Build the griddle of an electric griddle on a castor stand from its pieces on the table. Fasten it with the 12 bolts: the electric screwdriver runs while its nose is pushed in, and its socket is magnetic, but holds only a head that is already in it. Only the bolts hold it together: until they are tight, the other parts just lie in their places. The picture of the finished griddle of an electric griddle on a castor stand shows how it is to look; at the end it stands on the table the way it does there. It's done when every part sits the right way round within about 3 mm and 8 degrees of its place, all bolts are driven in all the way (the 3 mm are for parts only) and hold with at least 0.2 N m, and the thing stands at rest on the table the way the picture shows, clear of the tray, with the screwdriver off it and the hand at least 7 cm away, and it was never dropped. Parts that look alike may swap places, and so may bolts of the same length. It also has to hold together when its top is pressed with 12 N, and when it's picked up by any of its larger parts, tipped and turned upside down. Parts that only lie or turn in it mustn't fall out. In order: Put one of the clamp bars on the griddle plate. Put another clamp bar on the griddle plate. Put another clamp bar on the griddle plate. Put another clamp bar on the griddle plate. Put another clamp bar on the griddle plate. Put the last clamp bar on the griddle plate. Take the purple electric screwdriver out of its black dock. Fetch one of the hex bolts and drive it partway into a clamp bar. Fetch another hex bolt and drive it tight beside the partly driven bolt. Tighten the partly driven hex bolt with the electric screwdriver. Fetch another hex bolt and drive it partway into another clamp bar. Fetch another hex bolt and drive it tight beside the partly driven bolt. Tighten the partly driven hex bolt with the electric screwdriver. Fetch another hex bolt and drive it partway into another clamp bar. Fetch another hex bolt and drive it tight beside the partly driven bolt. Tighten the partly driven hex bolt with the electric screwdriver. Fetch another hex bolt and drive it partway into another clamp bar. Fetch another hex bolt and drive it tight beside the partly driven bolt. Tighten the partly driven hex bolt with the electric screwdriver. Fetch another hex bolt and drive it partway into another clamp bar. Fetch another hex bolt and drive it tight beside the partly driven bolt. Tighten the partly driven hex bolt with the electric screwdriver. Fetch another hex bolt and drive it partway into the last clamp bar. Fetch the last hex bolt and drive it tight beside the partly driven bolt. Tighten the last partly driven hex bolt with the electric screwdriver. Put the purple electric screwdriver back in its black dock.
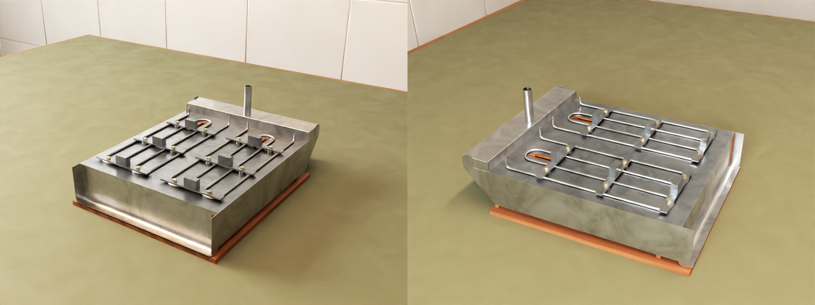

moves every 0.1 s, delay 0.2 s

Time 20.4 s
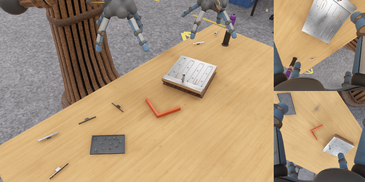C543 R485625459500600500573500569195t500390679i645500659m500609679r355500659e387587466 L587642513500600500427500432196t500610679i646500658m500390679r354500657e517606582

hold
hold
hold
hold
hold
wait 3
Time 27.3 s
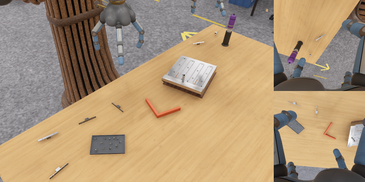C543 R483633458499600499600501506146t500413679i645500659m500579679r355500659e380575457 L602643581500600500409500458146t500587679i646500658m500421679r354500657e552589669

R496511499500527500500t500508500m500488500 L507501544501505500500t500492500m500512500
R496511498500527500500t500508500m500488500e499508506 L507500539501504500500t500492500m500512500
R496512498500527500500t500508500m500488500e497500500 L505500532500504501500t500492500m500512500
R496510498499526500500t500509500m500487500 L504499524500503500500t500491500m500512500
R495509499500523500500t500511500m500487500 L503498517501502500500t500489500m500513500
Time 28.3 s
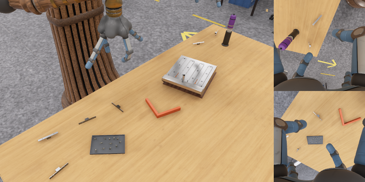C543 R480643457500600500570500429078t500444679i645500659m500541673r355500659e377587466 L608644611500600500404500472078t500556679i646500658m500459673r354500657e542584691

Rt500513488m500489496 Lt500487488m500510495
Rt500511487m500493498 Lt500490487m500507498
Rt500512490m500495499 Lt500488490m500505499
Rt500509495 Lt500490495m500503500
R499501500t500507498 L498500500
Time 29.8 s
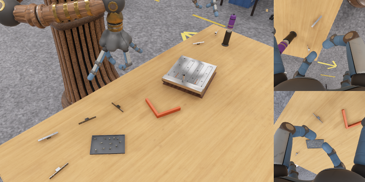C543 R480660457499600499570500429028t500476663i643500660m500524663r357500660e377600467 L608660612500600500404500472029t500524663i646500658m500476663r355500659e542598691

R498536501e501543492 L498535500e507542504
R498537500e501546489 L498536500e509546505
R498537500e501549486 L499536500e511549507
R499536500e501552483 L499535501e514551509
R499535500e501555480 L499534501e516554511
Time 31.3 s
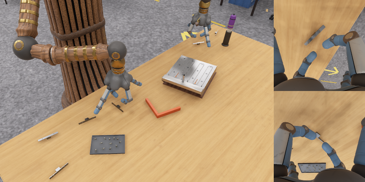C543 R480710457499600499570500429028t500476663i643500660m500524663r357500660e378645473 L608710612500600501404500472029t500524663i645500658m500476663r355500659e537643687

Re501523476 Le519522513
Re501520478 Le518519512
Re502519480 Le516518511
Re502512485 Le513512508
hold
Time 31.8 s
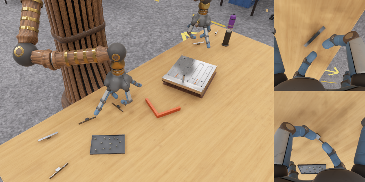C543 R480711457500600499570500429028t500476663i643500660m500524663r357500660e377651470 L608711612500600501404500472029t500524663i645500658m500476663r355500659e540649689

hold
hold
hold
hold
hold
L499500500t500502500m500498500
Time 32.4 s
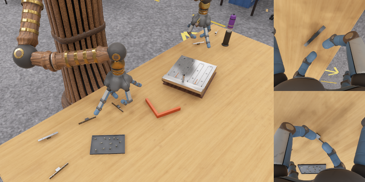C543 R480711457499600499570500429028t500476663i643500660m500524663r357500660e377652468 L608711612500600501404500472029t500524663i645500658m500476663r355500659e541650691

L499502499
L498506498
L498509497
L498512497
L498513497
L498512496
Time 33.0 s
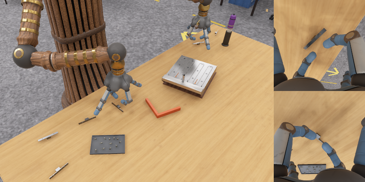C543 R480711457500600499570500429028t500476663i643500660m500524663r357500660e377652468 L608715611500600501404500472033t500526663i645500658m500474663r355500659e541651690

L500507496
L501503496
L500500496
L500499495
L500498495
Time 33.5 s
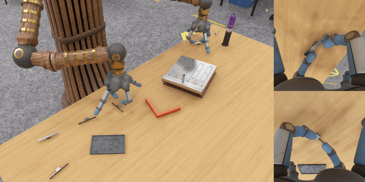C543 R480711457499600499570500429028t500476663i643500660m500524663r357500660e377652468 L608719608500600501404500472033t500526663i645500658m500474663r355500659e540653687

L501499495
L501501495
L500501495
L500501495
L501500495
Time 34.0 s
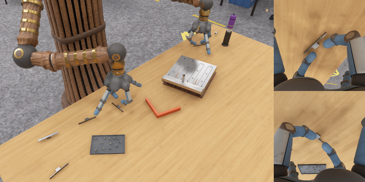C543 R480711457499600499570500429028t500476663i643500660m500524663r357500660e377652468 L609720606500600501404500472033t500526663i645500658m500474663r355500659e542653685

L501499495
L501499494e506497497
L501498494
L501497494
L500496495
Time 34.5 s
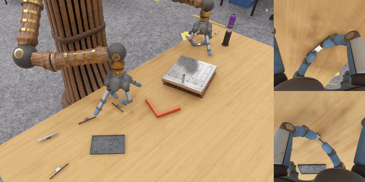C543 R480711457499600499570500429028t500476663i643500660m500524663r357500660e377652468 L610720603500600501404500472033t500526663i645500658m500474663r355500659e544653683

L500496496
L500496497
hold
L499498500
hold
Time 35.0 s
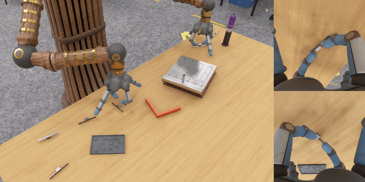C543 R480711457499600499570500429028t500476663i643500660m500524663r357500660e377652468 L611719600500600501404500472033t500526663i645500658m500474663r355500659e546652681

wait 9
L500499499
hold
L499499499499500500500
Lt500498500m500501500
L499498500t500495500m500505500
Lt500495500
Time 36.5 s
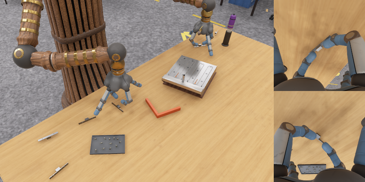C543 R480711457499600499570500429028t500476663i643500660m500524663r357500660e377652468 L611719600500600500404500472033t500526663i645500658m500474663r355500659e546652681

L499499500t500495500m500505500
Lt500495500m500505500
Lt500495500m500505500
Lt500495500m500505500
Lt500495500m500505500
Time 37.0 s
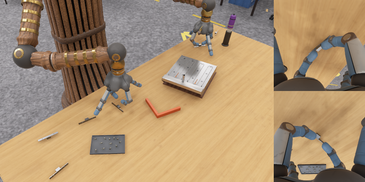C543 R480711457499600499570500429028t500476663i643500660m500524663r357500660e377652468 L611719600500600500404500472020t500519663i645500658m500480663r355500659e546652681

Lt500500499m500505500
Lt500498498i499500500m500503497
Lt500497497i496500503m500504495r503500503
Li494500505m500504496r506500505
Li496500503r507500506
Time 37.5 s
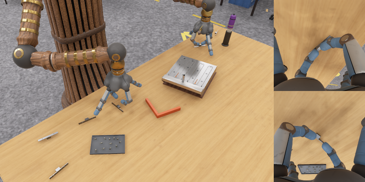C543 R480711457500600499570500429028t500476663i643500660m500524663r357500660e377652468 L611718600500600500404500472012t500516663i645500659m500484664r355500659e546652681

Lt500497499i499500501r506500505
Li500500499r505500504
Li501500499r503500502
hold
Li495500503
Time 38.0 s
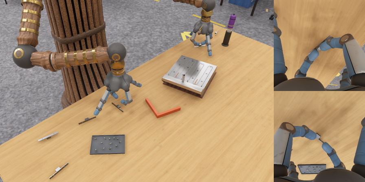C543 R480711457500600499570500429028t500476663i643500660m500524663r357500660e377652468 L611718600500600500404500472012t500515663i635500667m500484663r363500665e546652681

Lr503500502
L499499500i495500503r505500503
L499497500i495500503
L499494499t500497498m500505497r504500502
L499489497r504500502
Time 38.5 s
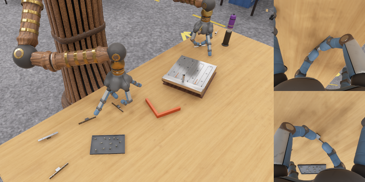C543 R480711457500600499570500429028t500476663i643500660m500524663r357500660e377652468 L611718600500600500404500472011t500515663i630500669m500484663r367500668e546652681

L498484492500502500500
L497479483500506500500
L496477474500509500500r501500501e521488487
L497478468500510500500
L497480464500511500500
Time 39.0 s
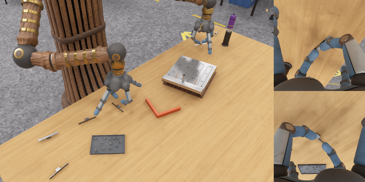C543 R480711457499600499570500429028t500476663i643500660m500524663r357500660e377652468 L611712596500600500403500476011t500515663i627500672m500484663r373500671e549650680

L497481460500513500500
L497481458500514499500e527484471
L496481455500515499500
L494483453499515500500
L494487453499515500500
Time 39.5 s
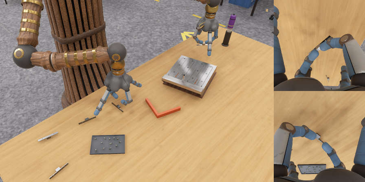C543 R480711457499600499570500429028t500476663i643500660m500524663r357500660e377652468 L609701575500600500400500498011t500515663i627500672m500484663r373500672e562643667

L494489455499515500500e520485463
L494492454499514500500
L494495453500514500500
L492497452500516499500
L493499455499515499500e509487460
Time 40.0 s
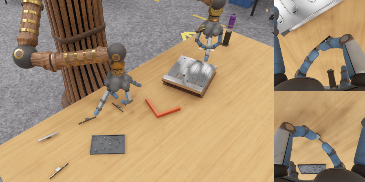C543 R480711457499600499570500429028t500476663i643500660m500524663r357500660e377653468 L607695549499600500404499527011t500515663i627500672m500484663r373500672e573635648

L495503463499512500500
L497505474499509500500
L498505486499505499500
L499503495
L499501499
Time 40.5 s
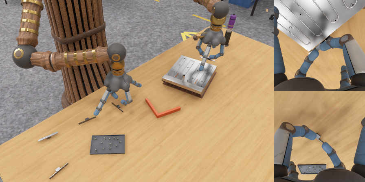C543 R480711456500600499570500429028t500476663i643500660m500524663r357500660e377652468 L604696527499600501413499550011t500515663i627500672m500484663r374500672e577630628

L499500500499500500500
hold
L500499501
hold
Lm500504498
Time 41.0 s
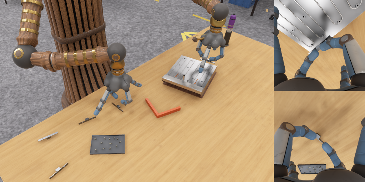C543 R480711457500600499570500429028t500476663i643500660m500524663r357500660e377652468 L604697526500600500414500551011t500515663i627500672m500484663r374500672e577630627

hold
hold
hold
Lm500505497
hold
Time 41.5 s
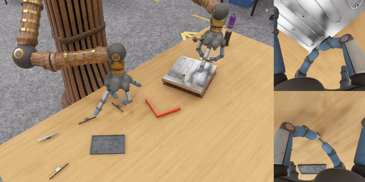C543 R480711457500600499570500429028t500476663i643500660m500524663r357500660e377652468 L604697526500600500414500551011t500515663i627500672m500484663r374500672e577630627

L499500500
L499502499
L498504498
L498506498
L498508498500501500500
L498508498
L498506499
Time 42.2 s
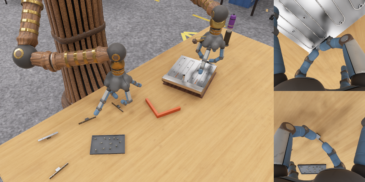C543 R480711457500600499570500429028t500476663i643500660m500524663r357500660e377652468 L603700525500600500414500551011t500515663i627500672m500484663r374500672e576631626

L498504500
L499503500
hold
L499500501
hold
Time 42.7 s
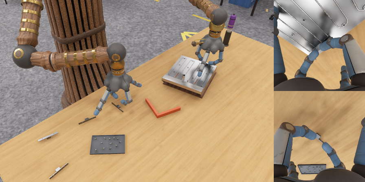C543 R480711457500600499570500429028t500476663i643500660m500524663r357500660e377652468 L603703524500600500414500552011t500515663i627500672m500484663r374500672e575633625

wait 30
Lt500499499m500502499
Lt500501500m500499500
hold
Lt500502500m500498500
Lt500503500m500497500
Lt500504500i501500499m500496500r499500499
Lt500508500i510500494m500493500r490500493
Li514500490m500494500r486500490
Lt500504500i514500490r487500491
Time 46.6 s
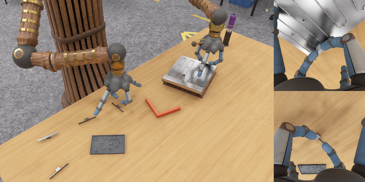C543 R480711457500600499570500429028t500476663i643500660m500524663r357500660e377652468 L603703524500600500414500552017t500518663i626500672m500482663r373500672e575633625

Li510500492r490500493
Lr493500495
Li503500497
Li502500498
Lr499500499
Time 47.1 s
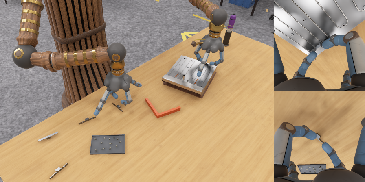C543 R480711457500600499570500429028t500476663i643500660m500524663r357500660e377652468 L603703524500600500414500552029t500524663i644500659m500476663r355500659e575633625

L500496500r498500498
L500492500
L500485503500501500500e505492501
L501478507500502500500r497500497
L503471513500504500500
L506466519500507500500
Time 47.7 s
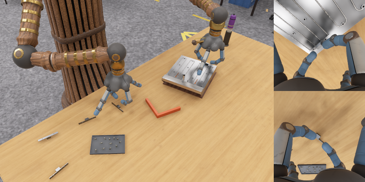C543 R480711457500600499570500429028t500476663i643500660m500524663r357500660e377652468 L603700524500600500415500552029t500524663i646500658m500476663r356500660e576631626

L509464524500508500500e509482518
L509464527500509500500
L509465529500510501500
L510466530501510501500
L511467532501511501500e507476523
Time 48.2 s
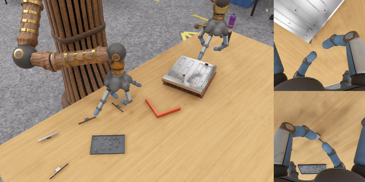C543 R480711457500600499570500429028t500476663i643500660m500524663r357500660e377652468 L607684533501600499421501561029t500524663i646500658m500476663r356500660e580623636

L512469534501512500500e510464528
L513471536501512500500e507466529
L513472537500513501500
L513475539500514501500e499479529
L513480542500514500500e499469533
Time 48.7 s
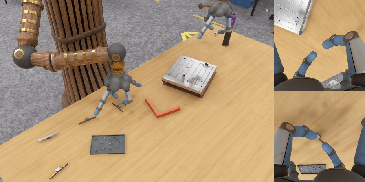C543 R480711457500600499570500429028t500476663i643500660m500524663r357500660e377653468 L614665552501600500438501578029t500524663i646500658m500476663r356500660e584610652

L513484543501514500500
L513488542501514501500e494485528
L513495542500514501500
L514499544500515500500
L514505545501515500500e488498527
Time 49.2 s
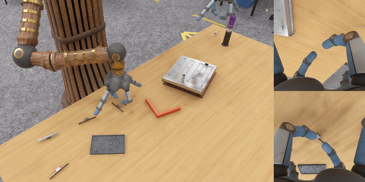C543 R480711457500600499570500429028t500476663i643500660m500524663r357500660e377652468 L622655575500600500461500592029t500524663i646500658m500476663r356500660e582598671

L514510544501515500500
L513514542500514500500
L512518540500513500500e487505520
L512522538501513499500
L512523536501512499500
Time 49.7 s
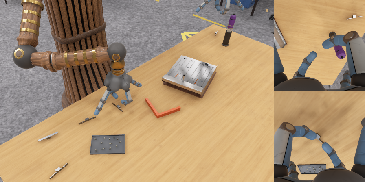C543 R480711457500600499570500429028t500476663i643500660m500524663r357500660e377653468 L630659599499600500489500599029t500524663i646500658m500476663r356500660e574599687

L511526534500511499500
L511529532500511499500e490509510
L511532532500511500500
L511534532500510499500
L509536531500510499500
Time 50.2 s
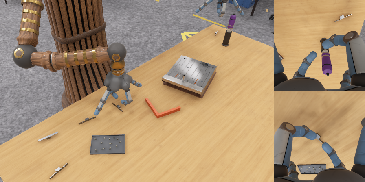C543 R480711457500600499570500429028t500476663i643500660m500524663r357500660e377652468 L638674618499600500513500599029t500524663i646500658m500476663r356500660e567603696

L509536528501510499500e494512503
L509536526501509499500
L508535524500508499500
L507534524500508499500
L507534523500508499500e498512496
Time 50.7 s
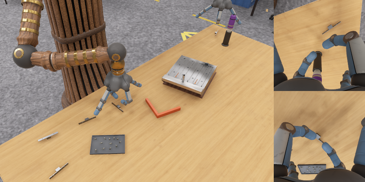C543 R480711457500600499570500429028t500476663i643500660m500524663r357500660e377653468 L644694635499600500532500595029t500524663i646500658m500476663r356500660e563610698

L505528518500506499500
L503517512501504499500
L500508506
hold
L499499500500500499500
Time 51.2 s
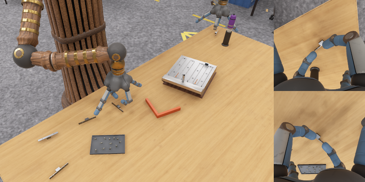C543 R480711457499600499570500429028t500476663i643500660m500524663r357500660e377652468 L648711646499600500544500590029t500524663i646500658m500476663r356500660e561616697

L499498500
hold
hold
hold
hold
hold
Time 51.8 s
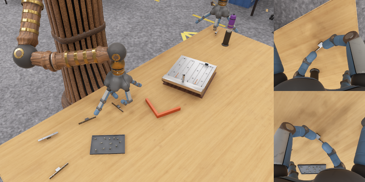C543 R480711457499600499570500429028t500476663i643500660m500524663r357500660e377652468 L648711646500600500545500589029t500524663i646500658m500476663r356500660e561617698

hold
Rt500498500m500502500
R499502500
R499505499m500502500
R499508499
R498511498
R498514497
R499514497
R498510498
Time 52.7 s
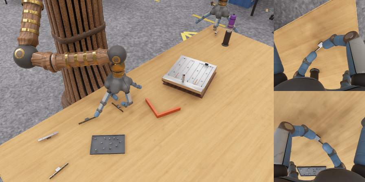C543 R480715456499600499570500429032t500474663i643500660m500526663r357500660e377653469 L648711646500600500545500589029t500524663i646500658m500476663r356500660e561617698

R497506498
R496503497
R494501496
R494499496
R495498496
